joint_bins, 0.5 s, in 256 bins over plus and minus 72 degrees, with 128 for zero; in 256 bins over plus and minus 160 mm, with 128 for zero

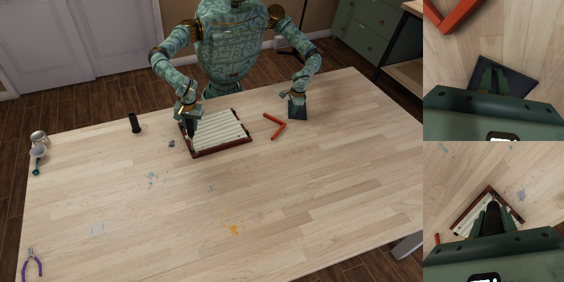R joints 110 46 -91 62 -127 117 7, 628 -394 174, 0 0 -100, -50 -87 0, 33. L joints 70 33 -61 93 106 -124 168, 546 181 15, 0 0 -100, -96 28 0, 10. Torso joints 212. Base. Camera 1466 -570 1030, -64 20 -74, 32 95 -1

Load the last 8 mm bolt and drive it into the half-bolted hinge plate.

127 128 128 128 128 127 128 0 128 128 128 128 128 128 128 0 128 128 128 128
